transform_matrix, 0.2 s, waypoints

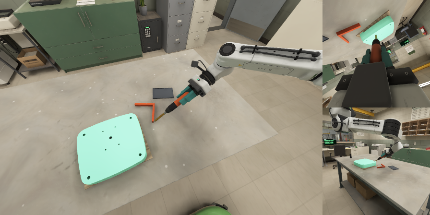R 771 -22 967, -9 82 -56, -93 13 34, 30. Base. Head -20 56. Camera 509 171 1365, 52 -19 -83, -34 -94 0
matrix: -0.353 -0.931 -0.094 0.771 -0.553 0.126 0.824 -0.022 -0.755 0.343 -0.559 0.967; gripper: 0.030
base: 0.000 0.000 0.000
head: -0.347 0.979

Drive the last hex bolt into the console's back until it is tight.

matrix: -0.148 -0.956 -0.252 0.792 -0.764 -0.051 0.643 0.023 -0.628 0.288 -0.723 0.983; gripper: 0.001
